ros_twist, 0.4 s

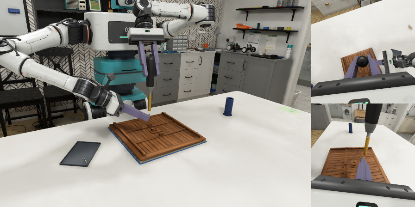R 426 -58 107, 22 84 -50, 97 -26 -1, 0. L 441 -47 289, 48 -8 -87, -18 -98 0, 34. Base. Camera 1107 -431 457, -80 49 -35, 51 86 3

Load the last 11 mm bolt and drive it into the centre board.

right_twist: {linear: {x: 0.000, y: 0.000, z: 0.000}, angular: {x: 0.00, y: 0.00, z: 0.00}}
right_gripper: {position: 0.000}
left_twist: {linear: {x: 0.000, y: 0.000, z: 0.000}, angular: {x: 0.00, y: 0.00, z: 0.00}}
left_gripper: {position: 0.000}
cmd_vel: {linear: {x: 0.000, y: 0.000}, angular: {z: 0.000}}
